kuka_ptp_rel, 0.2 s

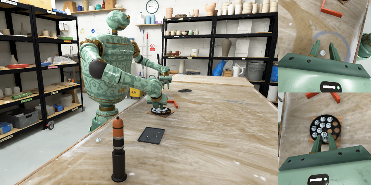R joints 81 40 -97 88 -73 58 -92, 484 -83 52, -16 69 -71, 97 23 0, 22. L joints -52 60 40 111 -77 66 -104, 321 404 71, 37 -68 -64, -88 -48 0, 32. Torso joints 270. Base. Camera 919 -1039 385, -50 83 -23, 86 52 0

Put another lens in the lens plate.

R: PTP_REL {A1 -0.15, A2 -0.02, A3 -0.01, A4 -0.04, A5 -0.02, A6 -0.09, A7 -0.04}
R: GRIP(16.8)
L: PTP_REL {A1 -0.60, A2 -1.03, A3 0.75, A4 1.02, A5 -4.99, A6 0.13, A7 3.19}
SET_torso({t1 1.1})
